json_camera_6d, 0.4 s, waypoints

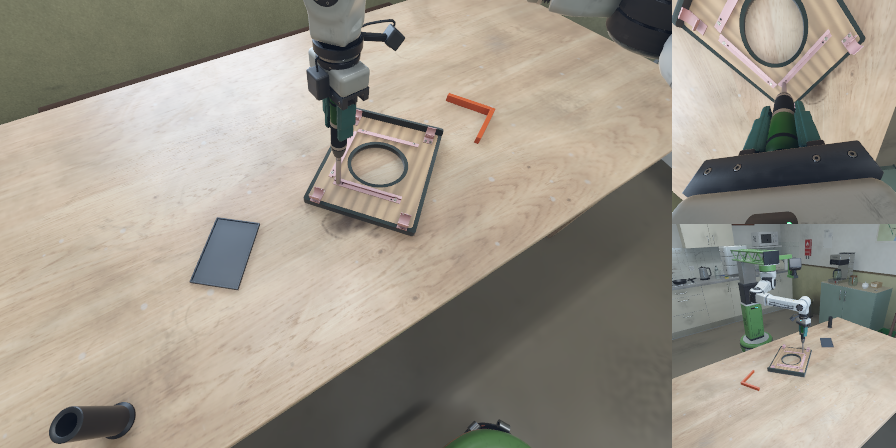R 5 -175 532, 2 51 86, 54 72 -44, 31. Base. Head -31 59. Camera 551, 0 -51 -86
{"arm": {"position": [0.005, -0.175, 0.532], "rotation": [0.839, -0.476, 0.262, 0.543, 0.718, -0.435], "gripper": 0.031}, "base": [0.000, 0.000, 0.000], "head": [-0.546, 1.033]}

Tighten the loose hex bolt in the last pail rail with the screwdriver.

{"arm": {"position": [0.005, -0.172, 0.535], "rotation": [0.839, -0.474, 0.265, 0.543, 0.717, -0.437], "gripper": 0.000}, "base": [0.000, 0.000, 0.000], "head": [-0.546, 1.033]}
